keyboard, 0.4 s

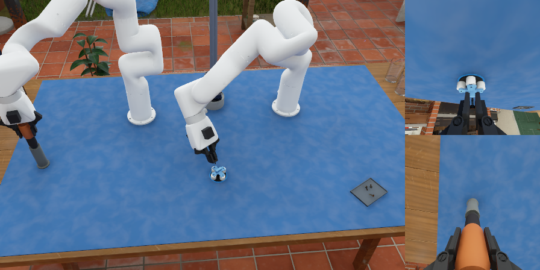R -623 855 874, 0 100 0, 97 0 25, 38. L 34 974 856, 37 82 -43, 77 -1 64, 8. Camera 1045, 0 71 70, 100 0 0

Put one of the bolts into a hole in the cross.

R> x10 L> a1 f11 x8
